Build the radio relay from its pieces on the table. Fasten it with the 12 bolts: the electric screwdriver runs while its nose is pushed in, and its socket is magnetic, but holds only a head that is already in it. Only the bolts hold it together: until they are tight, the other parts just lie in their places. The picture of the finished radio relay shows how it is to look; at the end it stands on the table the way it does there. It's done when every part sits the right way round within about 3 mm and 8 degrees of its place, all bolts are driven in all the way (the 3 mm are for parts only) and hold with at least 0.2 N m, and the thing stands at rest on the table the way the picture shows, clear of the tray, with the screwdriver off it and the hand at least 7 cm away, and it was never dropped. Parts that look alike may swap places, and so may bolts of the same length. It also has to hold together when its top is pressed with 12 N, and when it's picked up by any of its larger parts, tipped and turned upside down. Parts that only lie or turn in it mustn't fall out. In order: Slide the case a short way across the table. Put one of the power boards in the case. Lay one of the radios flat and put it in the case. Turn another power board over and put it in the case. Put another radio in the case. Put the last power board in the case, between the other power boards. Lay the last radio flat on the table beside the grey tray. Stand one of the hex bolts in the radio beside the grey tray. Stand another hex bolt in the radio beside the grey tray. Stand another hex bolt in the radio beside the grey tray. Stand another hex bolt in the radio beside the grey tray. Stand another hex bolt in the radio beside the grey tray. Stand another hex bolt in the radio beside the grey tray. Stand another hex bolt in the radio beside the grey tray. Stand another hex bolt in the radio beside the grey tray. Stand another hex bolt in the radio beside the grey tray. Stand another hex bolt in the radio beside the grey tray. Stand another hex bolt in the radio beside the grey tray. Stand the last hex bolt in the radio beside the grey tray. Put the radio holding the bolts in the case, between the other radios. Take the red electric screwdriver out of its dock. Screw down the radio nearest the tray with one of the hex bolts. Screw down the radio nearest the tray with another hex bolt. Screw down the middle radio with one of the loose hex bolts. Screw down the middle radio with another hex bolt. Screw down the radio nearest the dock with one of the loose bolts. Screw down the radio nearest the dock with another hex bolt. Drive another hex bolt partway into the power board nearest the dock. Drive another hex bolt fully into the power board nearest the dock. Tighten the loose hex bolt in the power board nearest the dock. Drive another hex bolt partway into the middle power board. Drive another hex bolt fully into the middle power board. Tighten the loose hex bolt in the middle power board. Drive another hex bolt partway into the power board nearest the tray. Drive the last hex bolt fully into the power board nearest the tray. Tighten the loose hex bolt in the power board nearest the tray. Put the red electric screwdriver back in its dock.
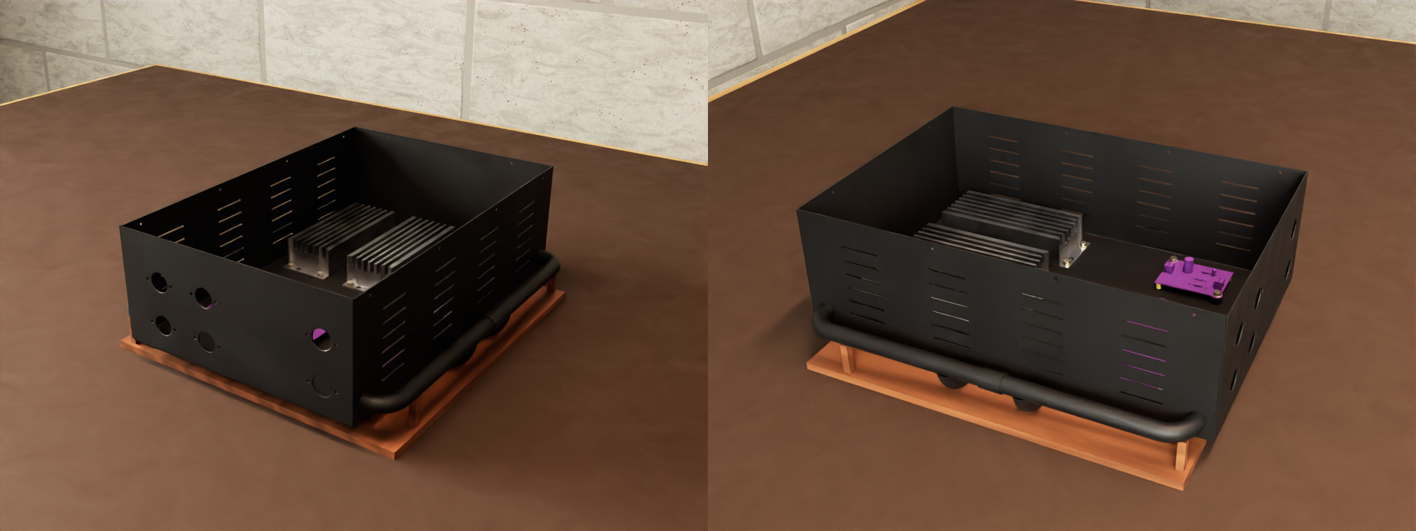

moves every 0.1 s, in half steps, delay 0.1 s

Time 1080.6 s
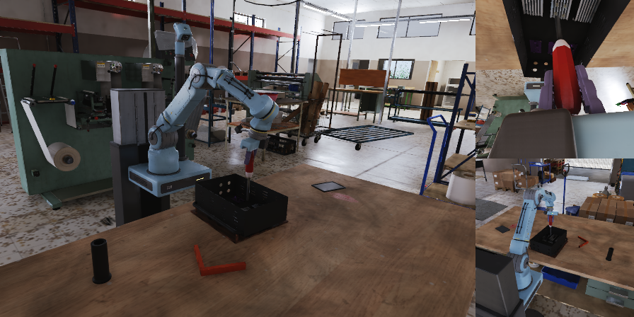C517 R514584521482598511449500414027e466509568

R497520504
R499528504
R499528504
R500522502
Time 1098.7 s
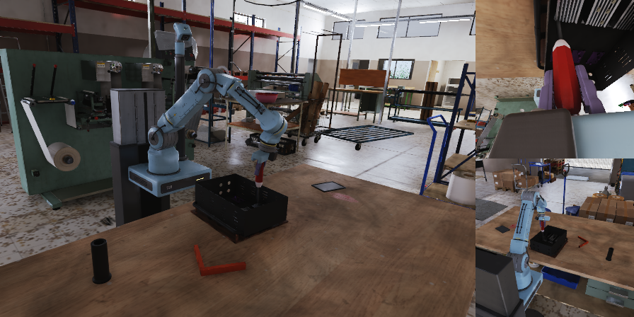C517 R525599536482598511449500414027e473513571

R500472500
R498454500
R498452500
R500462500
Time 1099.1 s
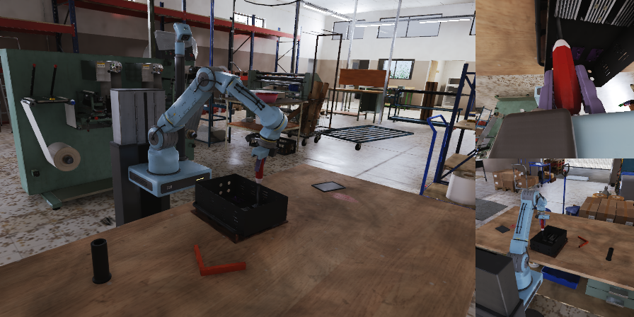C517 R525594536482598511449500414027e471512572

R499476496
R492486488
R479490473
R464486454
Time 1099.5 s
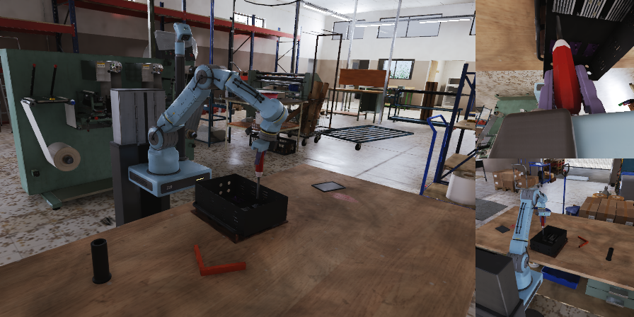C517 R524588535482598511449500414027e470510572

R455484440
R452482433
R458486443
R469492461
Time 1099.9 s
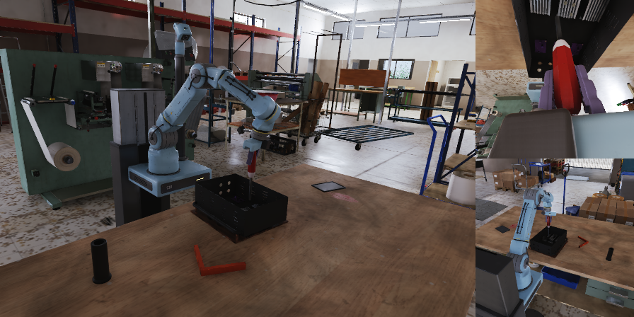C517 R516585523482598511449500414027e465509567

R482496478
hold
R498498498
hold
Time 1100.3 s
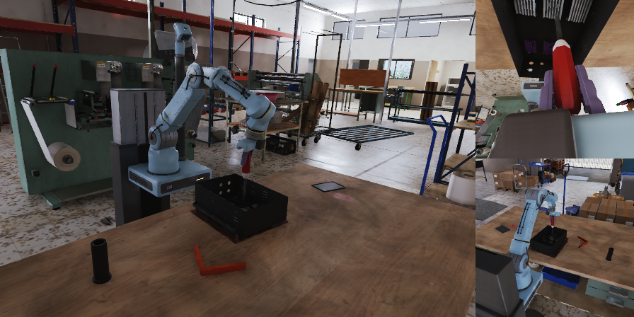C517 R511584517482598511449500414027e463509565

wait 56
R498500500
R497508504
R495516505
R495524507
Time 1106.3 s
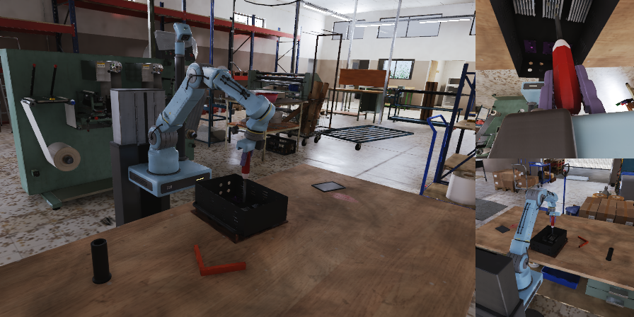C517 R511584518482598511449500414027e463509565

R493530507
R497526505
R500520502
R500516500
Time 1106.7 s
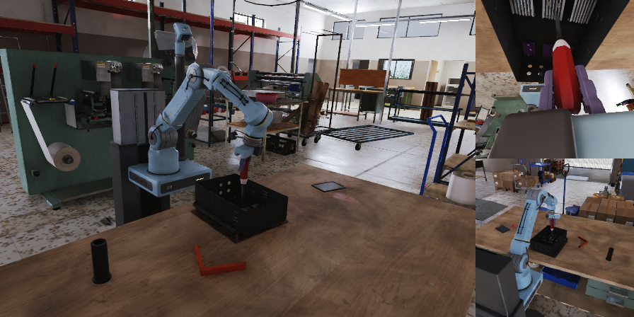C517 R510590519482598511449500414027e463509565

R500514502
R500510502
R500512500
R500510500
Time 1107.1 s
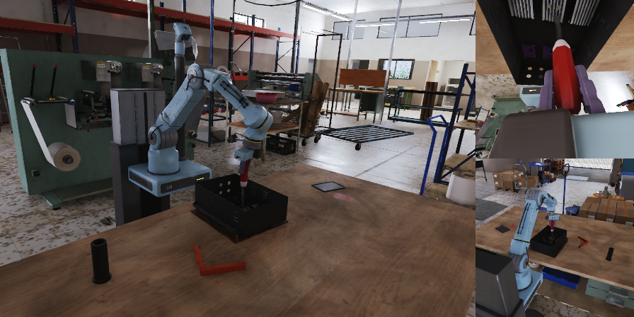C517 R510593519482598510449500414027e464510564

hold
hold
hold
hold
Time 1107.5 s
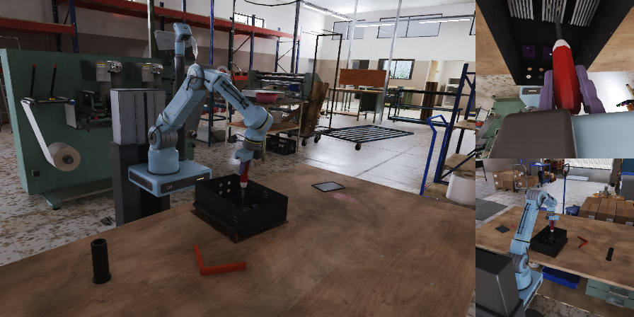C517 R510593519482598510449500414027e464510564

hold
hold
hold
hold
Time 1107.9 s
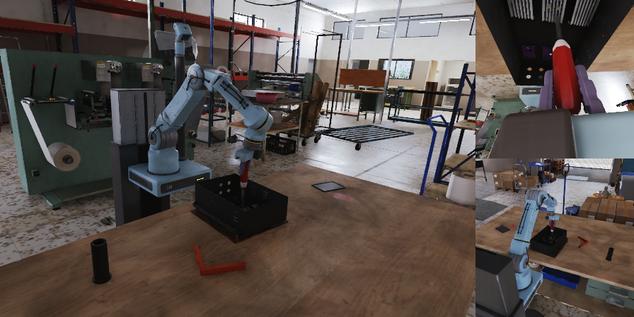C517 R510593519482598510449500414027e464510564

hold
hold
hold
hold
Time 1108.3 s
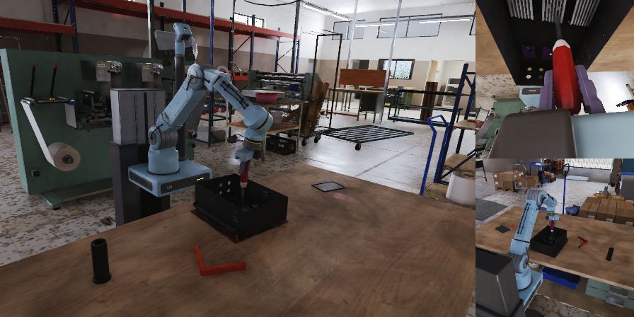C517 R510593519482598510449500414027e464510564

R500502500
R500492500
R500482502
R500474502
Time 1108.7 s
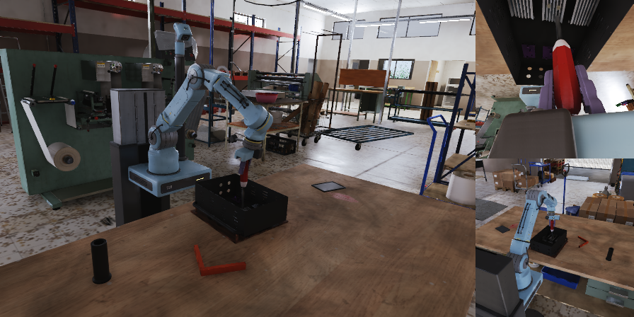C517 R510592519482598511449500414027e464510564

R502474502
R507484505
R513494515
R523498527
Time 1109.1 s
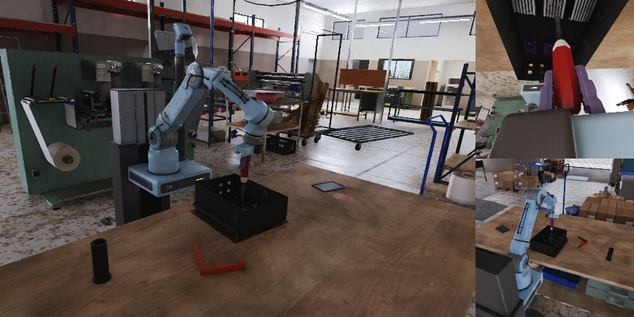C517 R510588520482598511449500414027e463509566

R532498535
R533500537
R529500536
R519500526
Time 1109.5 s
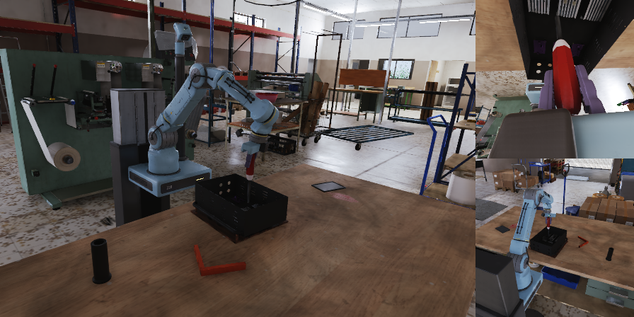C517 R516588527482598511449500414027e466509569

R511500515
R505500505
hold
R500498500
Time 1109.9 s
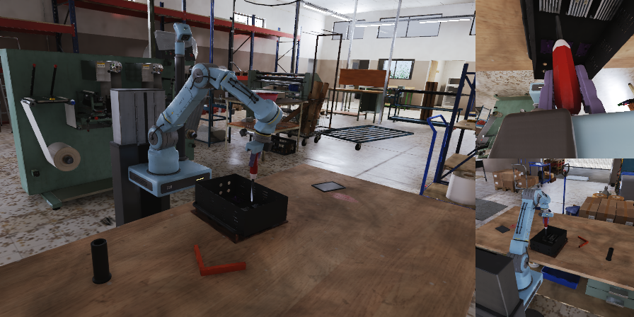C517 R519588531482598511449500414027e467509570

hold
hold
hold
hold
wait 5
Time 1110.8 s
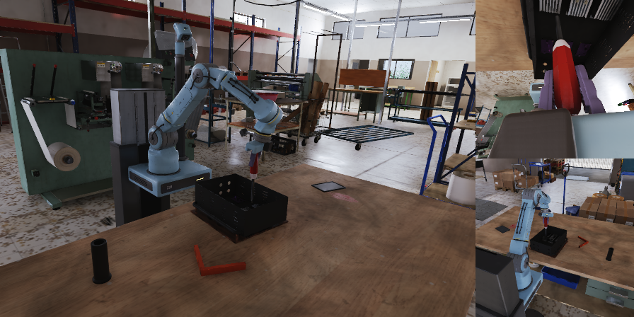C517 R519588531482598511449500414027e467509570

hold
hold
hold
hold
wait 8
